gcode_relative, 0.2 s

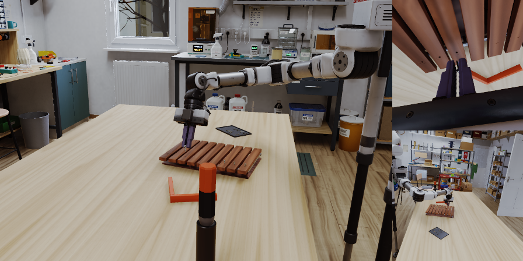R 755 30 81, 9 45 -89, -97 25 3, 6. Base. Camera 547 1205 494, 14 -95 -29, -99 -15 1

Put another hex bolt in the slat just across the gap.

G91 G1 X-0.1 Y1.4 Z-5.3 A0.1 B-0.2 C0.2 S0.0
